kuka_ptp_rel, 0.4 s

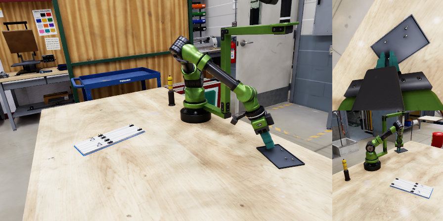R joints -42 51 58 110 -59 34 -21, -42 462 29, -30 28 -91, 68 73 0, 13. Camera 621 1013 473, -38 -86 -33, -90 43 -8

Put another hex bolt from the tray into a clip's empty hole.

PTP_REL {A1 -0.25, A2 0.57, A3 -0.91, A4 0.36, A5 -0.49, A6 -1.67, A7 0.84}
